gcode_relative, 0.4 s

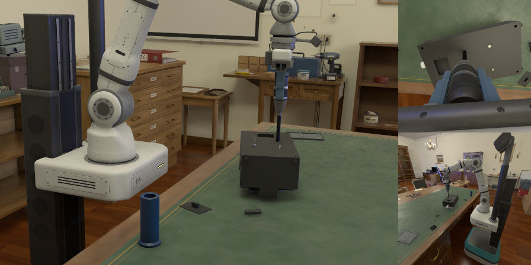R 548 66 257, 0 1 -100, 14 -99 0, 37. Base. Camera 793 -1250 461, -33 91 -24, 94 35 3

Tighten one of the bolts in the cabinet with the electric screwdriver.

G91 G1 X-0.1 Y0.2 Z-0.7 A0.0 B0.0 C0.0 S0.0
